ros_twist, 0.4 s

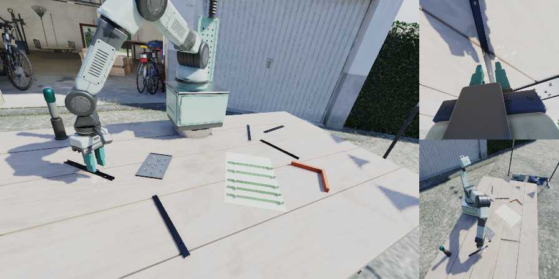R 246 -452 38, -1 0 -100, -69 72 1, 27. Camera 861 -373 451, -77 43 -47, 43 90 11

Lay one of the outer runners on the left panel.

twist: {linear: {x: 0.000, y: 0.000, z: -0.014}, angular: {x: 0.00, y: 0.00, z: 0.00}}
gripper: {position: 0.027}
